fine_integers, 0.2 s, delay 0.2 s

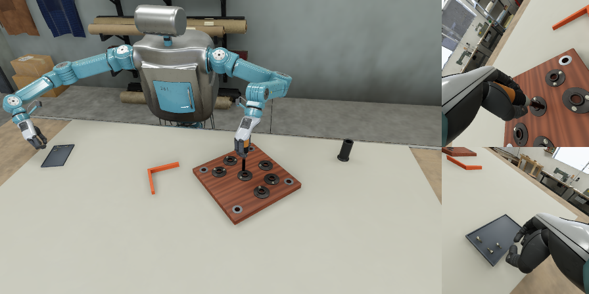R 548 -500 800, -15 27 -95, 86 50 0, 2, tips 18 34 107, 18 60 108, 6 44 74. L 577 410 895, 4 10 -99, -94 35 0, 20, tips 15 -23 124, 24 -60 126, 6 -56 125. Base. Camera 1351 481 1550, -76 -16 -63, -18 98 -3
54785,-50016,79980,-14281,-24806,-2284,223,1758,3439,10661,1816,5965,10807,620,4359,7441,57680,40975,89525,-17441,25070,929,2023,1547,-2311,12409,2421,-6035,12552,623,-5632,12517,0,0,0

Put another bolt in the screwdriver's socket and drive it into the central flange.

54792,-50017,79974,-14282,-24807,-2282,199,1758,3446,10660,1812,5950,10804,615,4375,7465,57653,40949,88789,-17441,25066,928,462,1833,-5128,11604,2119,-4524,12047,506,-4511,12008,0,-2,0
